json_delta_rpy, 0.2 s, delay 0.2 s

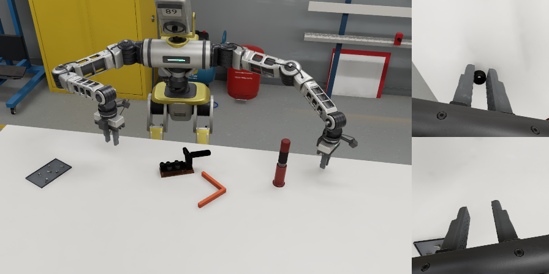R 429 -233 111, 0 -1 -100, 47 88 -1, 32. L 441 621 37, 0 0 -100, 79 -61 0, 18. Base. Camera 1684 150 1055, -81 -1 -59, -3 100 2

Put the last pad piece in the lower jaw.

{"left": {"position": {"x": 4.0, "y": -28.2, "z": 32.6}, "rotation": {"roll": 0.2, "pitch": -0.2, "yaw": -4.8}, "grip": 0.08}}
